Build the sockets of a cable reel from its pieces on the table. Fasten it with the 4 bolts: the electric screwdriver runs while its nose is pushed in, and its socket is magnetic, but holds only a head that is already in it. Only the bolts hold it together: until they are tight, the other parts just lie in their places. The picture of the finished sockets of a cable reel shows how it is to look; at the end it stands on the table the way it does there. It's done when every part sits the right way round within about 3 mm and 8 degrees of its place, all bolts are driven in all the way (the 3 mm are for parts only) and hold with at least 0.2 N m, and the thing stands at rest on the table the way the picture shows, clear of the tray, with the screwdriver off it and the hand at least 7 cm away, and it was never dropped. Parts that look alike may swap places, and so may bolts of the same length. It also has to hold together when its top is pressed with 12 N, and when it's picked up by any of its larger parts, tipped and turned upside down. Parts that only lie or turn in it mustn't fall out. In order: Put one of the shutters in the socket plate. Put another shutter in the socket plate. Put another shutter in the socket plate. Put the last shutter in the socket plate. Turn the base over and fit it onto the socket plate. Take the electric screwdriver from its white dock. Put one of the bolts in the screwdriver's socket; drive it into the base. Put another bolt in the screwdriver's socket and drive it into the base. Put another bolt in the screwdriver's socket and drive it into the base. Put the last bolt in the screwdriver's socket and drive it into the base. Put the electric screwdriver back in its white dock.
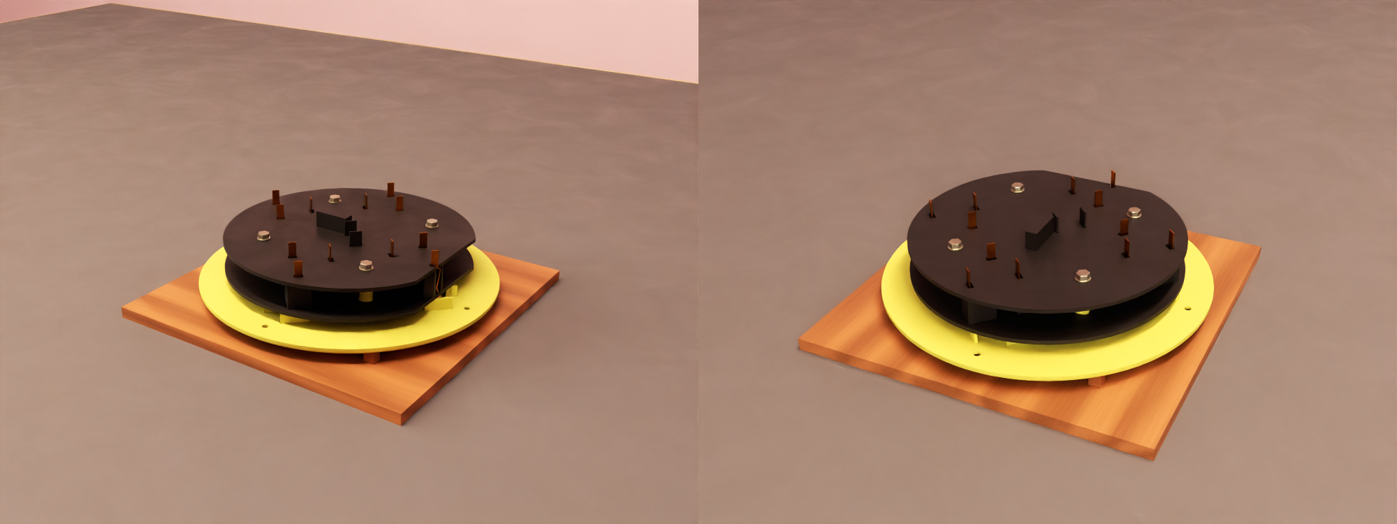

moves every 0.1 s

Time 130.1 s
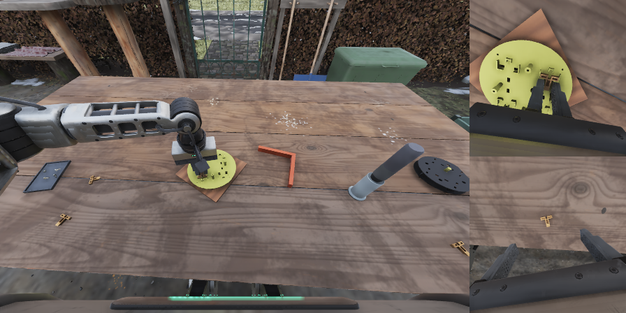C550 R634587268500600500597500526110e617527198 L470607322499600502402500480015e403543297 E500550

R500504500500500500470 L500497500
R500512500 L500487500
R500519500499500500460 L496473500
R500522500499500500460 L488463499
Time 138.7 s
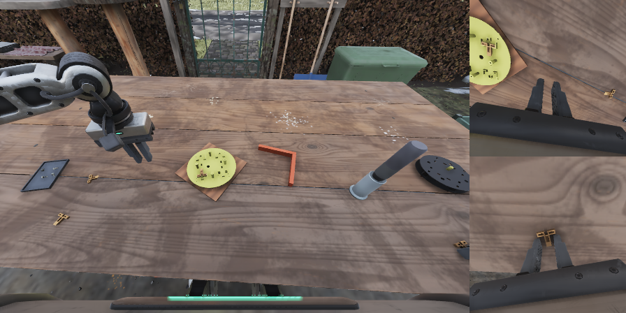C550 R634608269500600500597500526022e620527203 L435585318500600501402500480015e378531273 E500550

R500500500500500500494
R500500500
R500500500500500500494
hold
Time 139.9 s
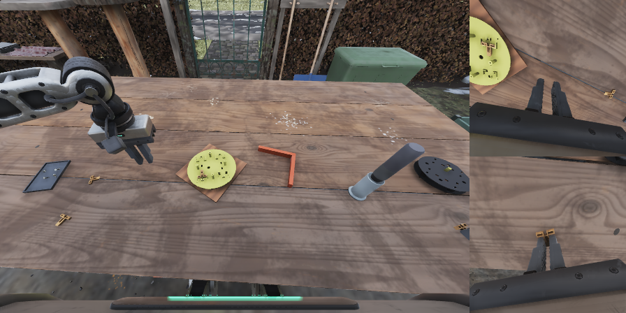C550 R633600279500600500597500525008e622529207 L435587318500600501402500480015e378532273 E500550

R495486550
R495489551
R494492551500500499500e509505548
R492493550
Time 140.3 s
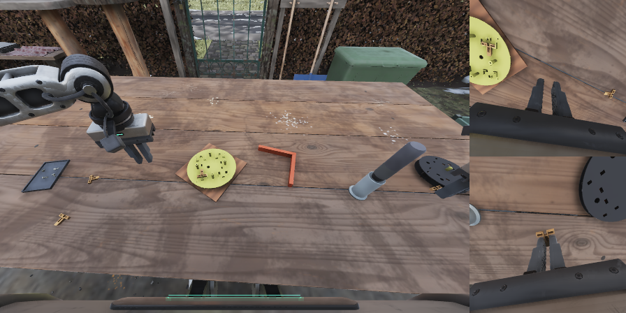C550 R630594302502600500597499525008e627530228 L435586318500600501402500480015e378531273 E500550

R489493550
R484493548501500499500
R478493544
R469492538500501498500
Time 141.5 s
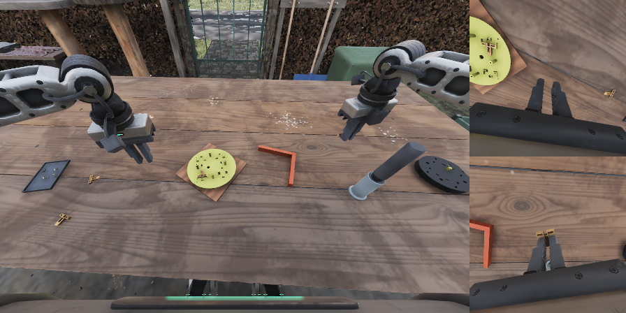C550 R583586342507600501597493523008e614531278 L435586318500600501402500480015e378532273 E500550

R451499515e476497531
R451500511501500499500
R449498508501500499500
R448500503
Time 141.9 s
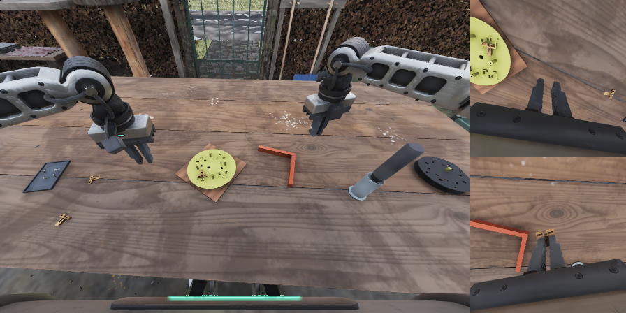C550 R558586347509600502597491522008e602531291 L435587318500600501402500480015e378532273 E500550

R449501501501501499500
R450502498
R450503496500500499500
R450504495500500499500
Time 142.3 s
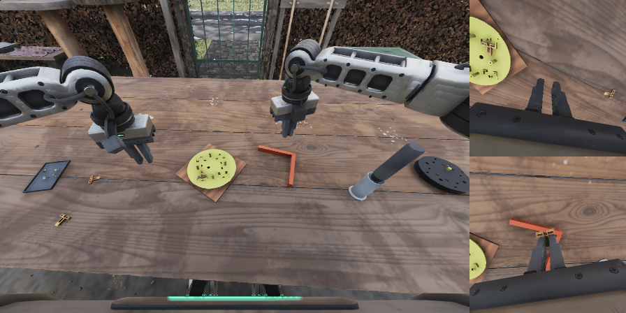C550 R535587346511599502597488521008e589532300 L435587318500600501402500480015e378532273 E500550

R449505493500500499500
R449505491500501499500e462499516
R450504490501501499500
R451502488501500499500
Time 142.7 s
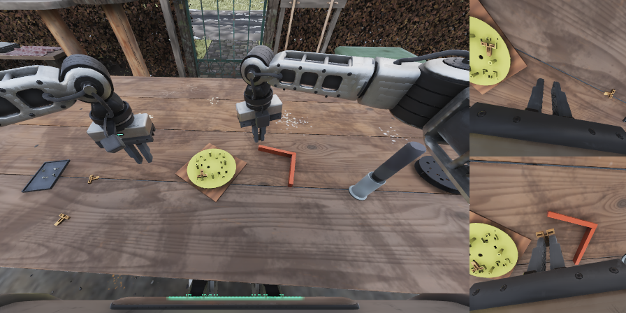C550 R512589341513599503597486520008e572531307 L435586318500600501402500480015e378532273 E500550

R452502486
R453506485500500499500
R456509486
R462512489
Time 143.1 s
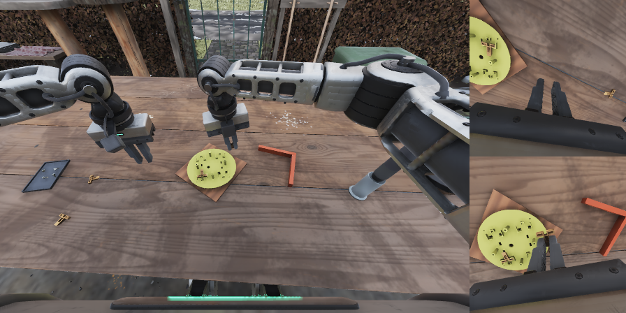C550 R492592335515599503597485520008e554533310 L435586318500600501402500480015e378532273 E500550

R470514491500501500500
R481515495
R492514498501500500500
R498509500
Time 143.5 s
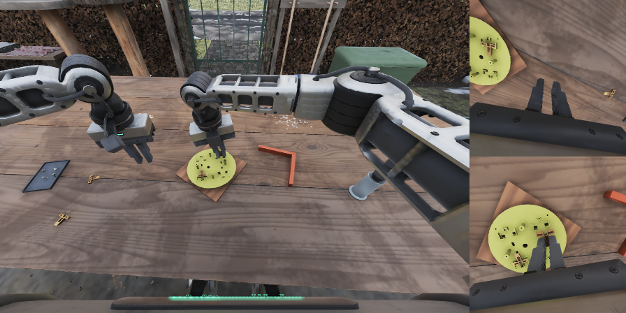C550 R485598333515599503597484519008e546537309 L435586318500600501402500480015e378532273 E500550

hold
hold
hold
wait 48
R499501501499500500500
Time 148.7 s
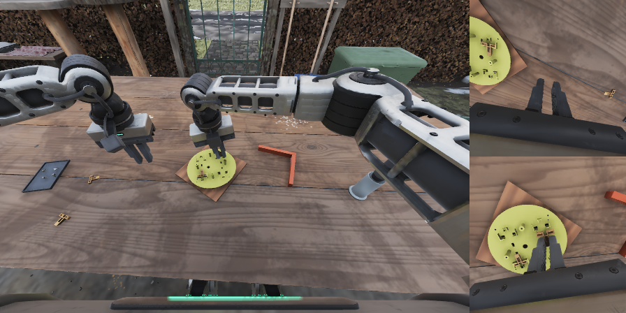C550 R485598333515599504597484519008e545537309 L435586318500600501402500480015e378532273 E500550

R498503502
R498505502499500499500
R499506502
R500506501
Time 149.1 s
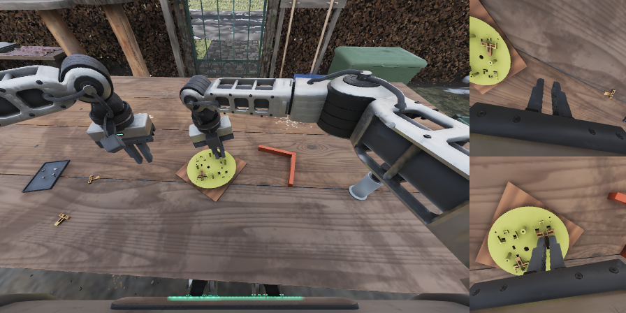C550 R485600334516599502597484519008e544538309 L435586318500600501402500480015e378532273 E500550

R500505501
R500505501
R500506500
R500506500
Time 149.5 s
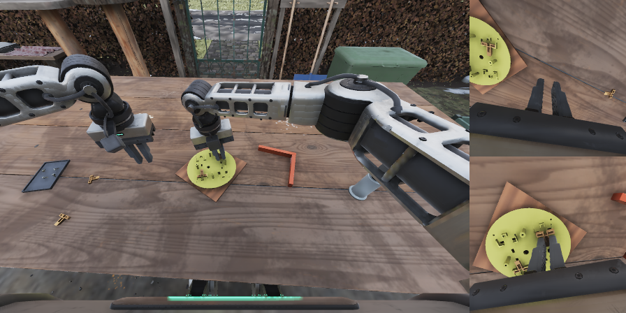C550 R485603334516599502597484519008e543539309 L435586318500600501402500480015e378532273 E500550

R500504500
R500503500
R499502500
hold
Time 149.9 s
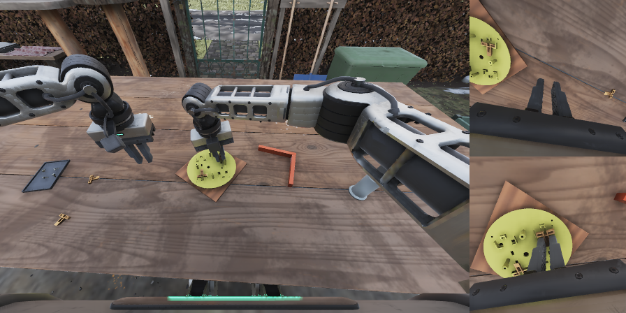C550 R485604334516599502597484519008e543540309 L435586318500600501402500480015e378532273 E500550

R498500499
R498501499499500502500
R499502500499500506500
R499502500499500509500
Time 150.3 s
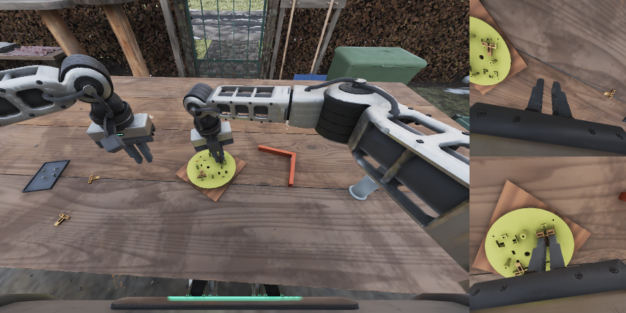C550 R484604334514599501597486519008e545541309 L435586318500600501402500480015e378532273 E500550

R500502499498500508500
R500501498498500507500
R501502498499500505500
R501503498
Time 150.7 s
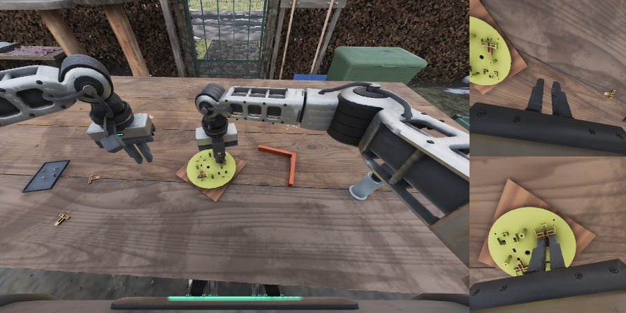C550 R484605333501600499598499520008e551543309 L435586318500600501402500480015e378532273 E500550

R500502499500500501500
hold
hold
hold
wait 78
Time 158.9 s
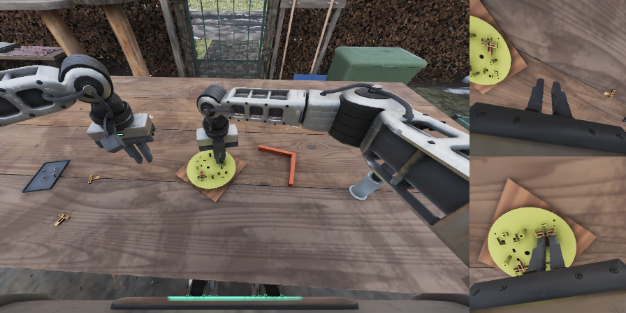C550 R484606333500600499598500520008e551543309 L435586318500600501402500480015e378532273 E500550

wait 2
R500501499499500500507
hold
R500501500500500500500
hold
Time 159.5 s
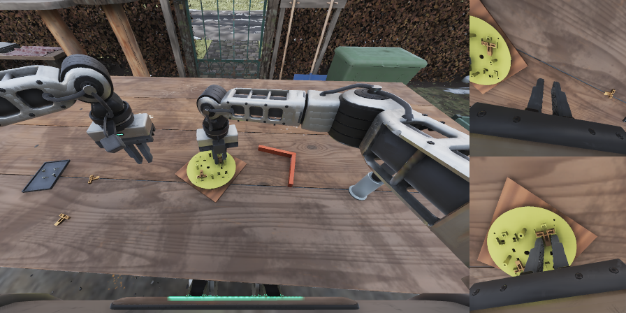C550 R484606333501600499598500520015e551543309 L435586318500600501402500480015e378532273 E500550

R500499501 L499500500500499500500
R501491500 L495500500500495500500
R502480500 L489499500500489500500
R508470497 L481498500500481500500
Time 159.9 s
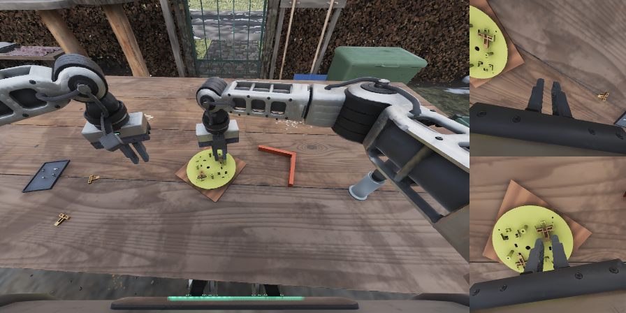C550 R485600333500600499598500520015e552541309 L431586318500600501405500468015e377532271 E500550

R518464493 L474498500500474500500
R530467488 L470499500500470500500
R540476483 L469500499500469500503
R545485481 L468503500500468500500
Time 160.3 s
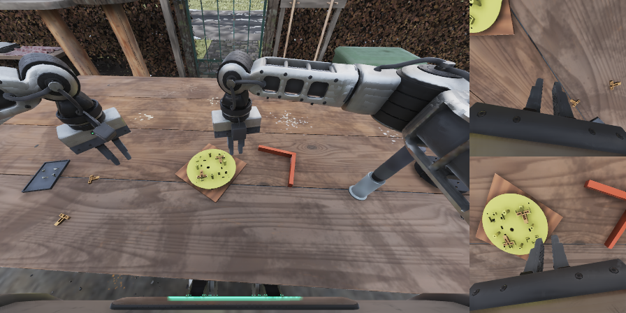C550 R499587327500600500598500520015e566534309 L418585317500600500430500429018e373532263 E500550

R547491481 L468505500500468500504
R542496482 L468507500500469500500
R534500484 L469509500500469500500
R525503489 L469512500500468500500
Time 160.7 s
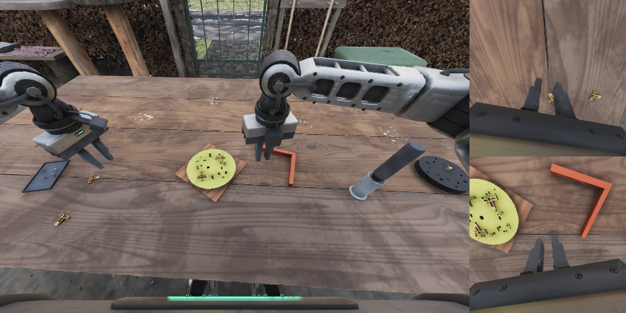C550 R515585320500600500598500520015e585533303 L406588317500600500466500406022e370532255 E500550

R517503493 L469513500500468500500
R509502496 L470516500500470500500
L471518501500471500500
R500501500 L475520500500475500500
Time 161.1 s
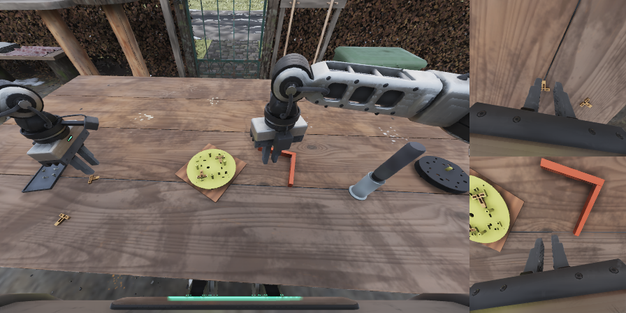C550 R520586318500600499598500520015e589534300 L391596317500600500518500402022e369533250 E500550

R500501500 L481522499500481500500
L488520500500489500500
L494516500500495500500
L498509500
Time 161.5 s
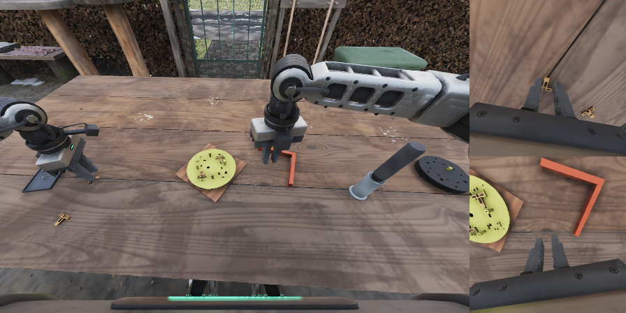C550 R520586318501600499598500520015e589534300 L386605317500600499533499405022e369534249 E500550

L500503500
hold
hold
hold
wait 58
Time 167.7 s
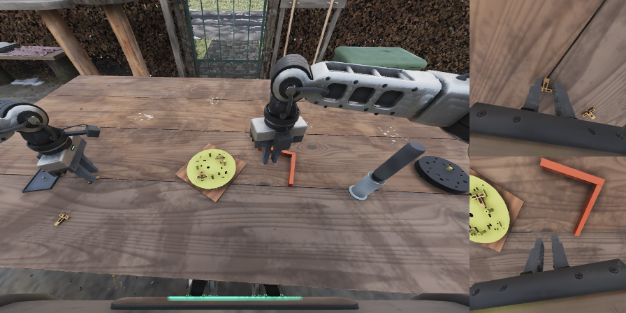C550 R520586318500600499598500520015e589534300 L386605317500600500532499405022e369534249 E500550

L500505501
L500510502
L500511502
L500510501
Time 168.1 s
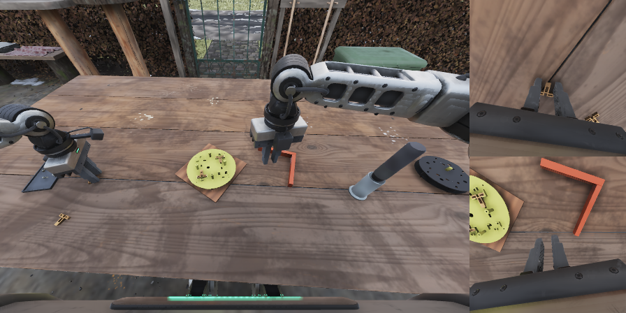C550 R520586318500600499598500520015e589534300 L386609318500600499532499405022e369535250 E500550

L500506500
L500502500500500501494
hold
L500500499500500500494
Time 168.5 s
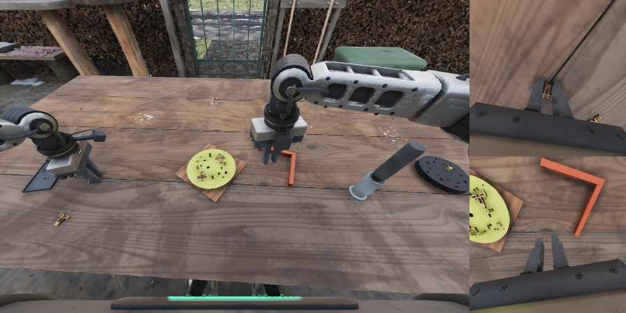C550 R520586318500600499598500520015e589534300 L386610318499600500532500405010e369536251 E500550

hold
L500500500500500500497
hold
hold
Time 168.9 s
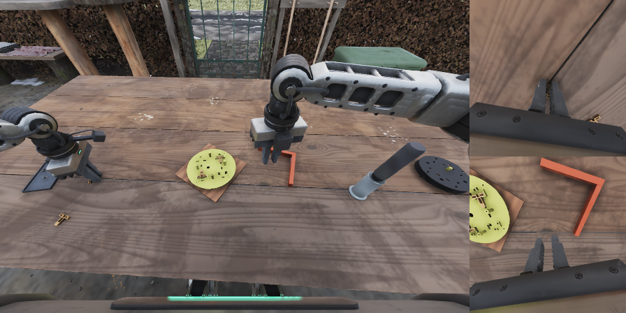C550 R520586318500600499598500520015e589534300 L386610318499600500532500405009e369535251 E500550

L500492500
L501480500500501500497
L511470500500507499504
L525466501500515498500
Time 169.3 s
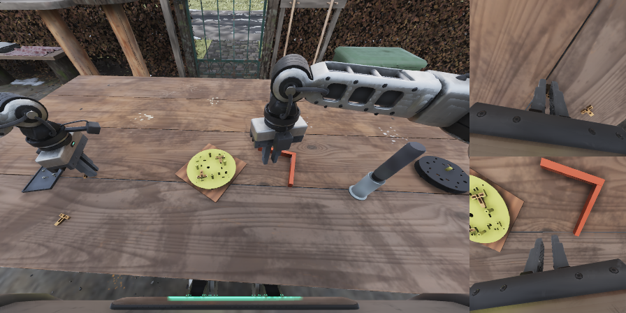C550 R520586318501600499598500520015e589534300 L390600318500600500525500403008e369534250 E500550

L536468504501522498500
L545474507501526498500e505496518
L550481507501529498500
L552487506501530497500
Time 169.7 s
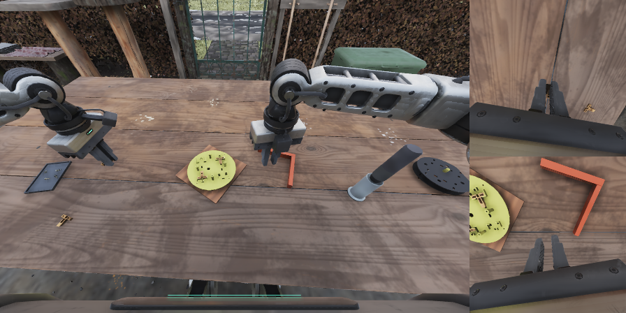C550 R520588318501600499598500520015e589534300 L410591321504600501483501401008e371534257 E500550

L553490506502531497500e511499529
L554491506503531497500
L553495506503531497500
L552499506503531497500e519500533
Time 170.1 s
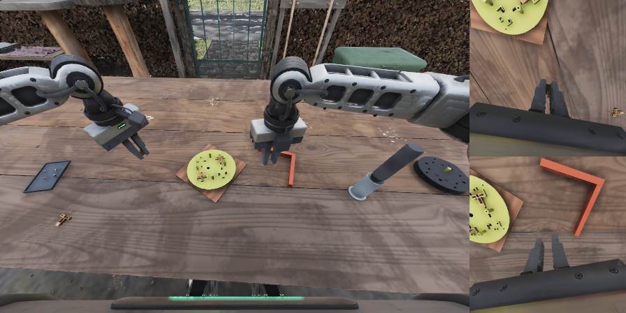C550 R520587318501600499598500520015e589534300 L434587324509600502440507421008e377534270 E500550

L553502507503531498500
L554503508504531498500
L552508507504530497500
L548513506504528498500
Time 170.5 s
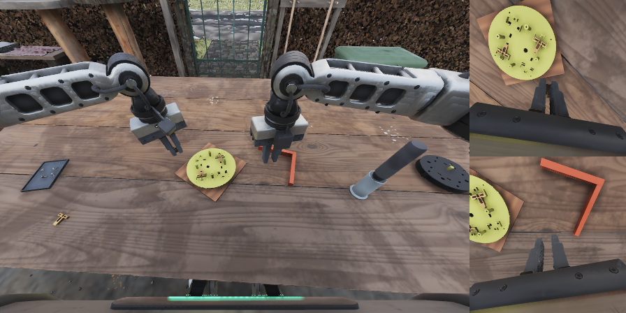C550 R520585318501600499598500520015e589533300 L457588327513599502410512457008e388534285 E500550

L540517506504524498500
L530519506503518498500
L518518504502511499500
L507515502
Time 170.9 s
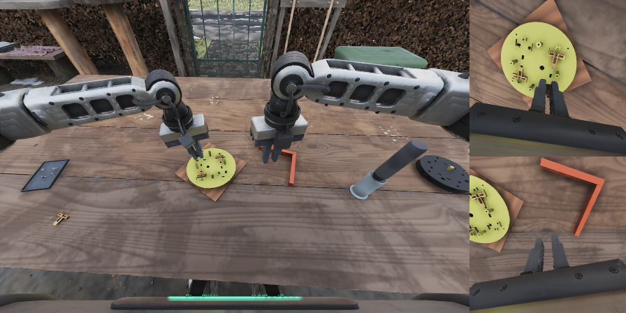C550 R520585318501600499598500520015e589533300 L468596329515599503403515481009e397538293 E500550

L502510500
hold
L500500500
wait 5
L500500500500501500500
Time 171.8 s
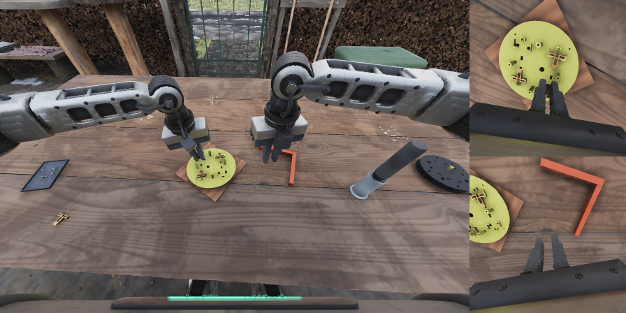C550 R520585318500600499598500520015e589533300 L469597329515599503403515480009e397539293 E500550

hold
hold
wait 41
L500501500
L500503500501500500500
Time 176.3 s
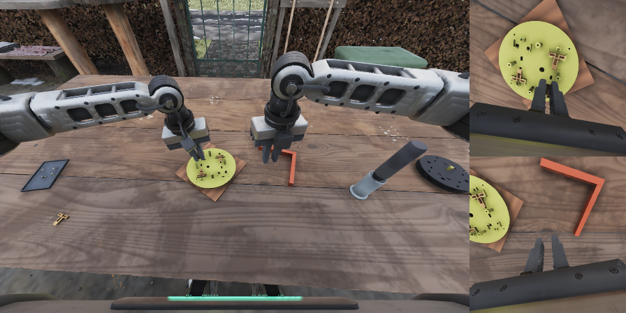C550 R520585318500600499598500520015e589533300 L469598329515599503403515481008e397539293 E500550

L500505500
L500506500501500500500
L500506500
L500505500
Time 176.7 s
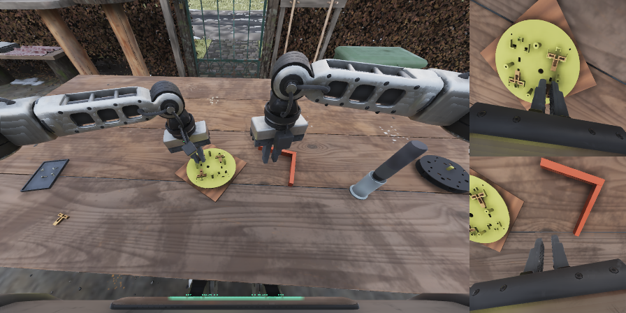C550 R520585318500600499598500520015e589533300 L469600329515599504403515481008e397540293 E500550

L499505501
L499506501
L500506500
L500505500
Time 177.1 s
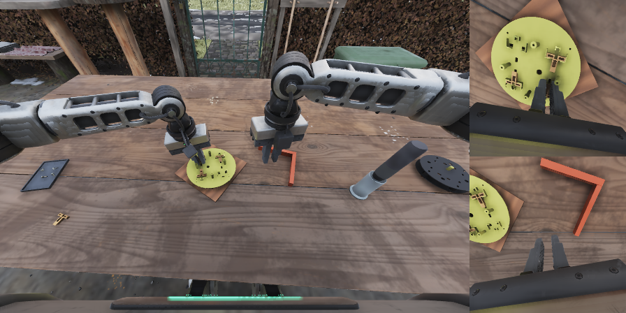C550 R520585318500600499598500520015e589533300 L468603330515599504403515481008e397541293 E500550

L500504500
L500503500
L499501500
hold
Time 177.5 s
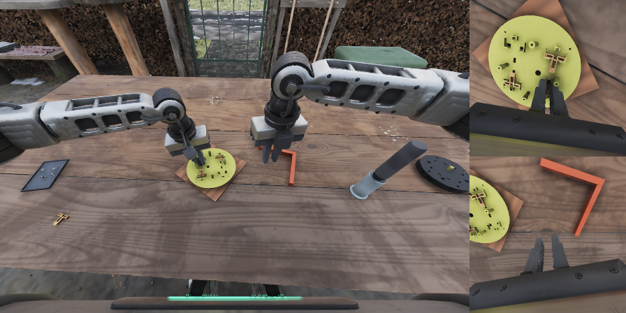C550 R520585318500600499598500520015e589533300 L468604330515599504403515481008e397542293 E500550

L499500500500500501500
L499501500499500504500
L499502500499500508500
L500502500499500509500
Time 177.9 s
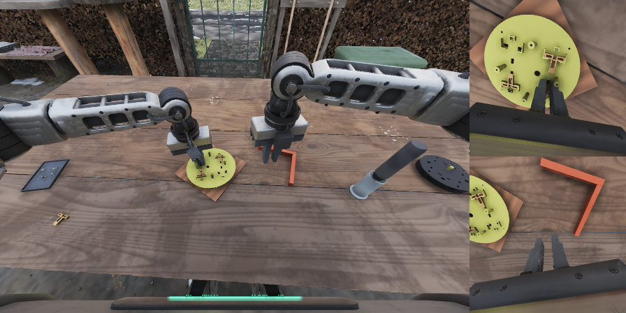C550 R520585318501600499598500520015e589533300 L468604330507600503402507481008e400541295 E500550

L500502499499500508500
L501502498499500505500
L501502499499500503500
hold
